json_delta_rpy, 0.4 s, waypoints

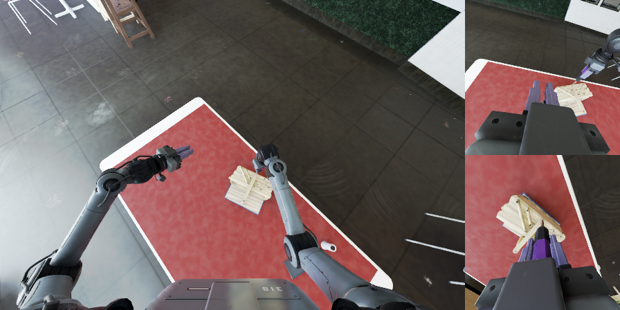R 462 -151 306, -1 -1 -100, 41 -91 0, 31. L 480 190 504, 60 -60 -53, -71 -71 0, 13. Base. Head 0 69. Camera 216 0 1125, 36 0 -93, 0 -100 0

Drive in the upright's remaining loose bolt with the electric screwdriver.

{"right": {"position": {"x": -2.0, "y": 1.3, "z": -3.8}, "rotation": {"roll": 0.2, "pitch": -0.2, "yaw": 0.1}, "grip": 0.23}, "left": {"position": {"x": -0.4, "y": 0.2, "z": -0.6}}, "base": {"forward": -0.1, "left": -0.1, "turn_left": 0.0}, "head": {"pan": 0.1, "tilt": 0.0}}
